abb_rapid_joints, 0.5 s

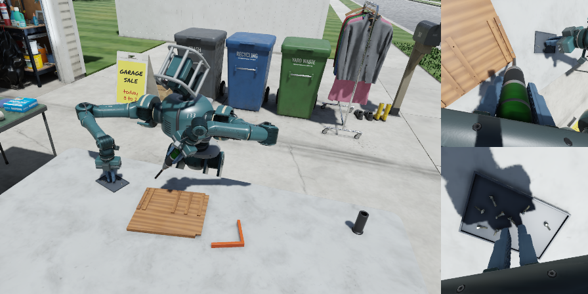R joints 93 67 -101 123 -94 82 -141, 370 -273 31, 0 0 -100, -30 95 0, 12. L joints 111 50 -89 114 -55 68 -144, 388 76 243, 0 -58 -82, -47 -72 51, 35. Torso joints 261. Base. Camera 1360 533 930, -83 -21 -51, -27 96 4
T_ROB_R: MoveAbsJ [93.1,67.5,-101.1,123.4,-93.8,82.3,-141.5], vmax, fine, tool0;
T_ROB_R: g_MoveTo 12.0;
T_ROB_L: MoveAbsJ [111.4,50.4,-89.2,113.8,-55.1,68.2,-144.5], vmax, fine, tool0;
T_ROB_L: g_MoveTo 35.0;
Set_torso [261.0];
Set_base [0.0,0.0,0.0];

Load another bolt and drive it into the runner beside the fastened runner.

T_ROB_R: MoveAbsJ [91.8,68.0,-101.7,124.0,-95.3,81.2,-141.1], vmax, fine, tool0;
T_ROB_L: MoveAbsJ [111.4,50.5,-89.1,113.8,-55.0,68.2,-144.5], vmax, fine, tool0;
T_ROB_L: g_MoveTo 0.0;
Set_base [-0.1,0.0,0.0];
